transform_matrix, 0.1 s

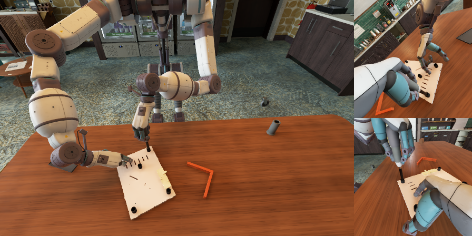R 649 -237 795, -51 5 -86, 27 96 -10, 60, tips 21 3 153, 22 112 155, 9 54 93. L 593 -96 902, -3 8 -100, -96 27 5, 17, tips 23 -38 152, 34 -80 154, 8 -71 152. Base. Camera 1112 38 1487, -73 3 -68, 5 100 -2
right matrix: -0.814 0.273 -0.513 0.649 0.287 0.956 0.052 -0.237 0.505 -0.105 -0.857 0.795; gripper: 0.060; thumb: 0.021 0.003 0.153; index: 0.022 0.112 0.155; middle: 0.009 0.054 0.093
left matrix: -0.272 -0.962 -0.028 0.593 -0.960 0.269 0.076 -0.096 -0.065 0.048 -0.997 0.902; gripper: 0.017; thumb: 0.023 -0.038 0.152; index: 0.034 -0.080 0.154; middle: 0.008 -0.071 0.152
base: 0.000 0.000 0.000

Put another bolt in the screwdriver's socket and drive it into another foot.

right matrix: -0.812 0.271 -0.517 0.647 0.292 0.955 0.041 -0.237 0.505 -0.118 -0.855 0.790; gripper: 0.061; index: 0.021 0.114 0.155; middle: 0.009 0.054 0.092
left matrix: -0.330 -0.944 -0.024 0.602 -0.942 0.328 0.077 -0.094 -0.065 0.048 -0.997 0.935; gripper: 0.002; thumb: 0.025 -0.070 0.139; index: 0.031 -0.062 0.149; middle: 0.008 -0.061 0.147
